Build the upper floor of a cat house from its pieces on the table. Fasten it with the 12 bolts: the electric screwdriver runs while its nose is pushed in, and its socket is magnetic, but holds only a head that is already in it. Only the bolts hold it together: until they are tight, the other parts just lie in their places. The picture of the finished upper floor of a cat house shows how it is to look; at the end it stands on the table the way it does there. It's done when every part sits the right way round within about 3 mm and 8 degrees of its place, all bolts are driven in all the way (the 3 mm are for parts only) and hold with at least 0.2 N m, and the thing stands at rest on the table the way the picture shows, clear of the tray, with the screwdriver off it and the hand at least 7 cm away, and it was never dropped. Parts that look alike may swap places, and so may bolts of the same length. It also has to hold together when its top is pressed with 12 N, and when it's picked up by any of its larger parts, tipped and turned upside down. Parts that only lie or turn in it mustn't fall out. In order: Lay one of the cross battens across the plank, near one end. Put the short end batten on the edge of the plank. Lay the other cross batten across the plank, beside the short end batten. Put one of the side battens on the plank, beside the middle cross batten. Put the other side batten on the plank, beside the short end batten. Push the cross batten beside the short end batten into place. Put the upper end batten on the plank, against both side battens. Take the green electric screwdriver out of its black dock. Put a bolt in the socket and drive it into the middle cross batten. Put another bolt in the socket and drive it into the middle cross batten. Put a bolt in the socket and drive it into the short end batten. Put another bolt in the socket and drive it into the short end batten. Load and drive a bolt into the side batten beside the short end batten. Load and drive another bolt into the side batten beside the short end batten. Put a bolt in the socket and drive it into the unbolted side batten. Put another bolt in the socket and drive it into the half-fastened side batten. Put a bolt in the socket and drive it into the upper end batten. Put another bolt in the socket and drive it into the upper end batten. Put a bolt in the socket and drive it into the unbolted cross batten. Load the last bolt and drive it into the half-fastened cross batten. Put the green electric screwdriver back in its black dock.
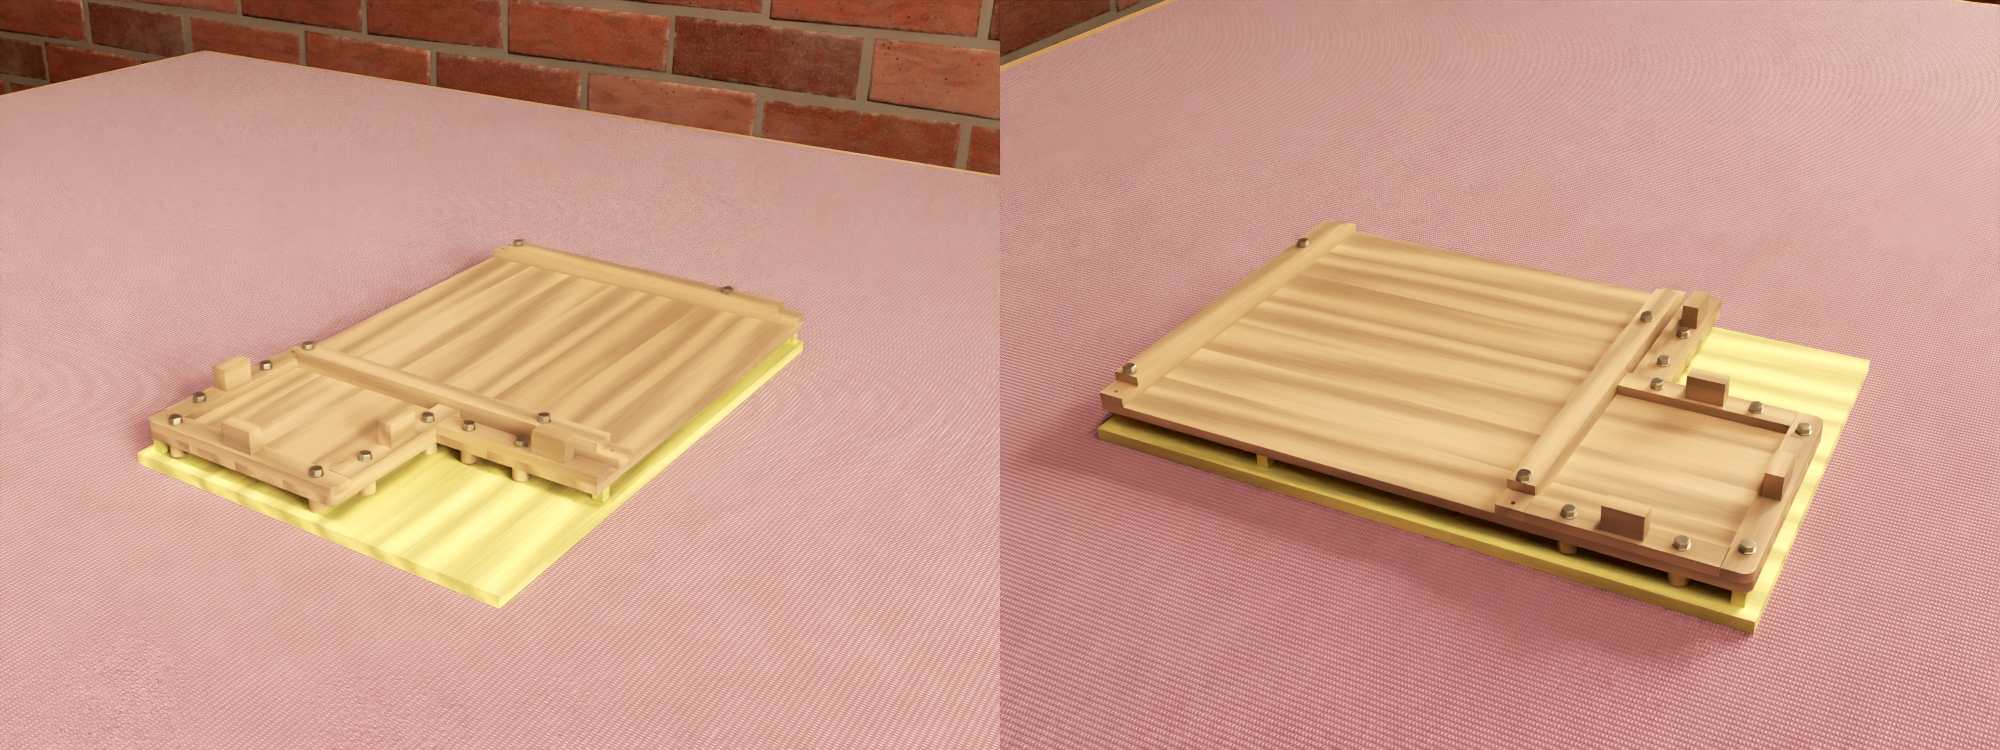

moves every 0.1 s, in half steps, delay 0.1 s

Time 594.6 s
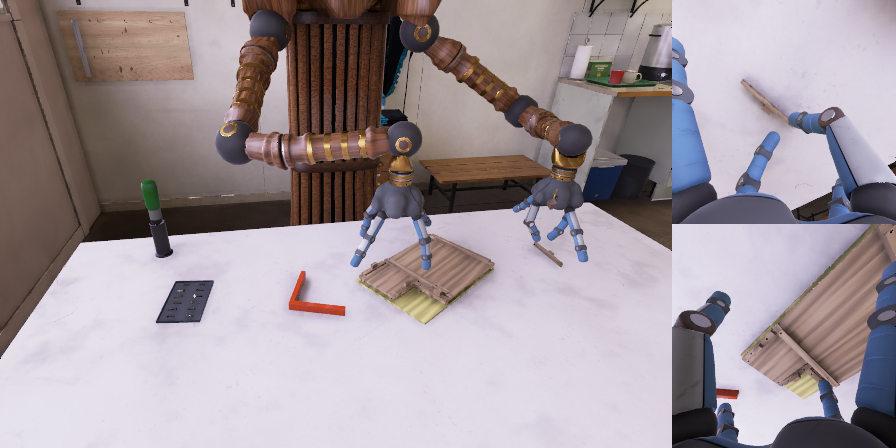C528 R539636474500600500569500428191t500393680i646500658m500604681r355500658e438576499 L652643503500600500402500479026t500523679i646500657m500477679r357500660e660578607

Rt500497499
hold
Rt500507500m500498499
R500498500500492500500t500513500m500493500
R502498498500482500500t500512500m500489500
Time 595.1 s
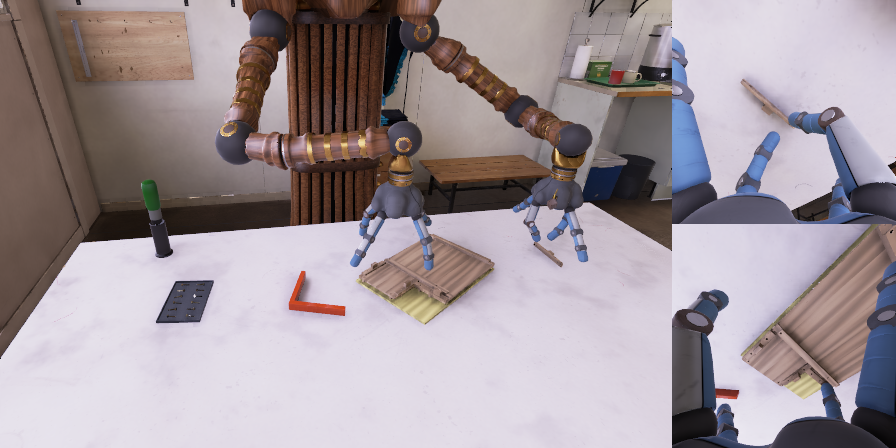C528 R539636473500600500570500428193t500395679i646500657m500607679r354500658e438576499 L652643503500600500402500479026t500523679i646500657m500477679r357500660e660578607

R505498493500466500500t500508500m500489500
R509498491500450500500t500505500m500489500
R511500489500436500500t500504500m500490500e512466481
R511502487500428500500t500505500m500489500
R513500487500426500500t500506500m500489500
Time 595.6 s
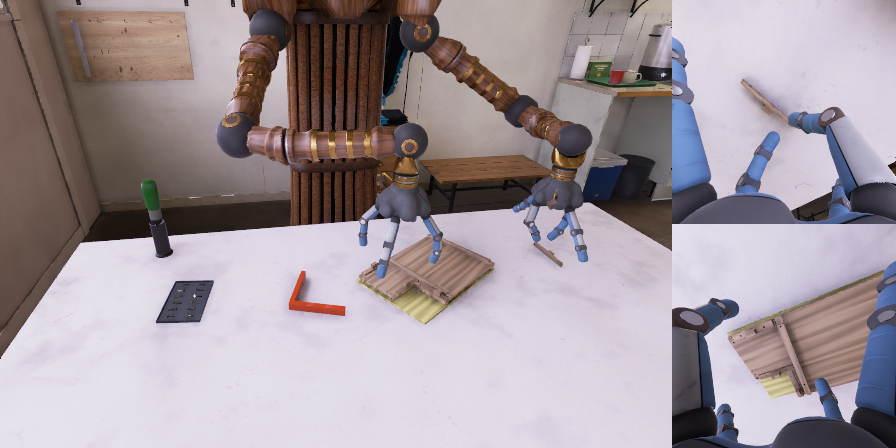C528 R542636471500600500594500467162t500408679i646500657m500590679r354500658e440570496 L652643503500600500402500479026t500523679i646500657m500477679r357500660e660578607

R513502489500428498500t500507500m500489500
R513502489500432498500t500508500m500489500e515470486
R511500487500432500500t500508500m500489500
R514504484500430500500t500508500m500489500
R516510484500434498500t500508500m500488500
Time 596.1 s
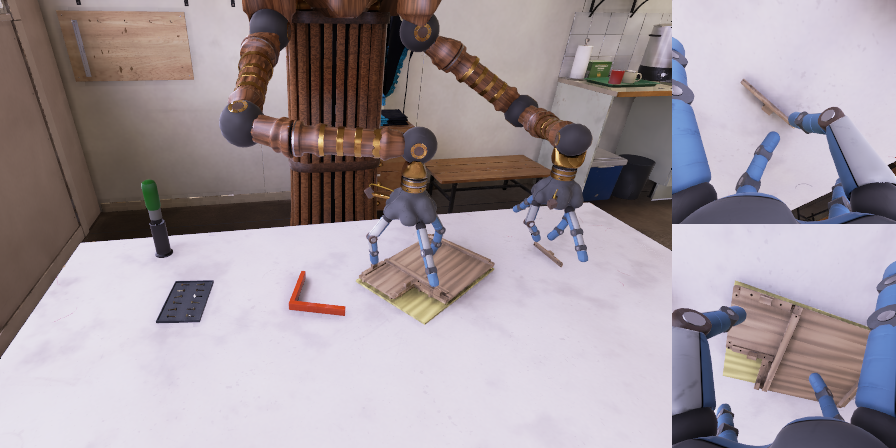C528 R546637467499600501593500536133t500420679i646500657m500572679r354500658e444562491 L652643503500600500402500479026t500523679i646500657m500477679r357500660e660578607

R516518482498448498500t500508500m500488500
R516522482498466498500t500508500m500488500
R510520485500484500500t500509500m500487500e524496497
R507516491500494500500t500511500m500487500
R504508496t500512500m500487496
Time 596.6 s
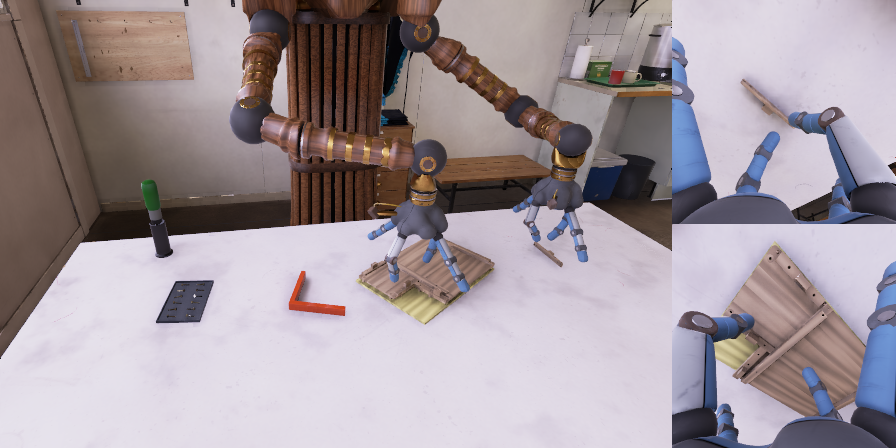C528 R550643462499600501574500567101t500433679i646500657m500554679r354500658e451559490 L652643503500600500402500479026t500523679i646500657m500477679r357500660e660578607

Rt500512499m500487490
Rt500513499m500489488
Rt500512498m500489488
Rt500511495m500488493
Rt500510491m500489496
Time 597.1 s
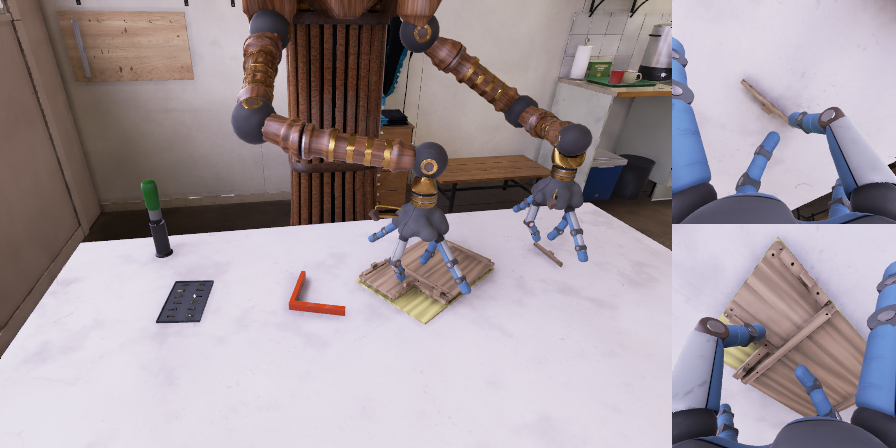C528 R551644461500600501574500567062t500453678i646500657m500534665r354500658e452559490 L652643503500600500402500479026t500523679i646500657m500477679r357500660e661578607

Rt500510489m500493499
Rt500512490m500494500
Rt500511494m500496500
Rt500508497
Rt500505499
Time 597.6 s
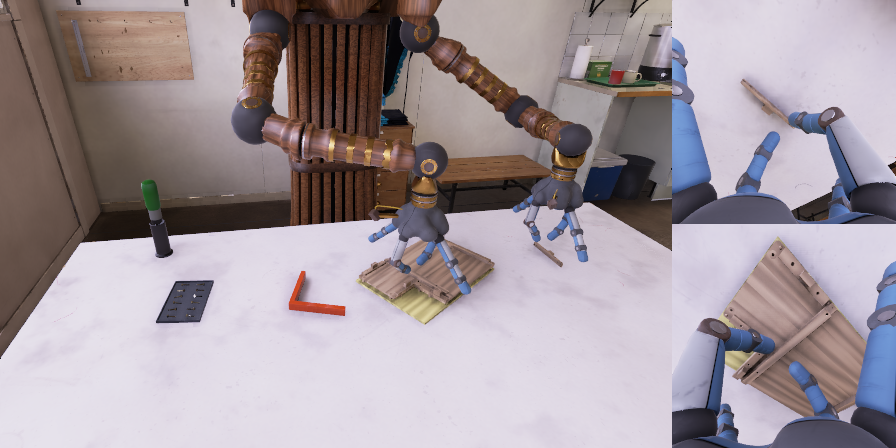C528 R551644461500600501574500567033t500471664i646500657m500523663r354500658e452559490 L652643503500600500402500479026t500523679i646500657m500477679r357500660e661578607

Rt500504500
Rt500504500
hold
hold
hold
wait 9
